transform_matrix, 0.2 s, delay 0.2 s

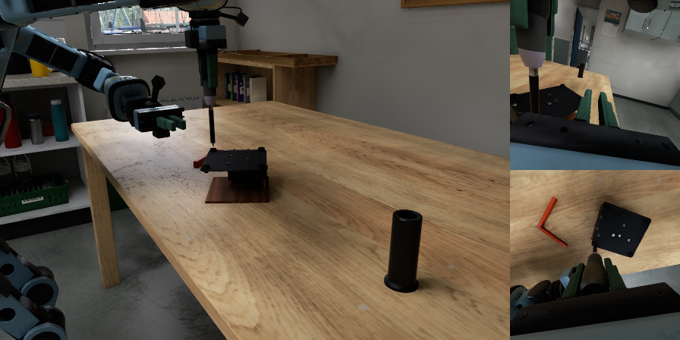R 507 -173 244, 1 0 -100, 0 -100 0, 35. L 416 -188 156, 9 -100 -1, -100 -9 0, 14. Base. Camera 110 -1098 356, 46 83 -31, 87 -49 -2
right matrix: 1.000 0.003 0.008 0.507 0.003 -1.000 0.001 -0.173 0.008 -0.001 -1.000 0.244; gripper: 0.035
left matrix: 0.004 -0.996 0.090 0.416 -0.006 -0.090 -0.996 -0.188 1.000 0.003 -0.006 0.156; gripper: 0.014
base: 0.000 0.000 0.000

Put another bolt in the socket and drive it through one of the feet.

right matrix: 1.000 0.003 0.009 0.507 0.003 -1.000 0.001 -0.173 0.009 -0.001 -1.000 0.240; gripper: 0.000
left matrix: 0.003 -0.996 0.090 0.416 -0.006 -0.090 -0.996 -0.188 1.000 0.003 -0.007 0.156
